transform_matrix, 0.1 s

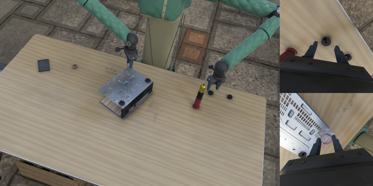R 622 -42 154, 0 0 -100, -78 -62 0, 36. L 532 530 53, 0 -1 -100, -53 85 -1, 56. Base. Camera 1972 364 1554, -62 -15 -77, -31 95 7
right matrix: 0.624 -0.781 -0.002 0.622 -0.781 -0.624 0.002 -0.042 -0.003 0.001 -1.000 0.154; gripper: 0.036
left matrix: -0.850 -0.527 -0.005 0.532 -0.527 0.850 -0.009 0.530 0.009 -0.005 -1.000 0.053; gripper: 0.056
base: 0.000 0.000 0.000

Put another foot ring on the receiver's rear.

right matrix: 0.624 -0.781 -0.006 0.622 -0.781 -0.624 -0.001 -0.041 -0.003 0.005 -1.000 0.142; gripper: 0.032
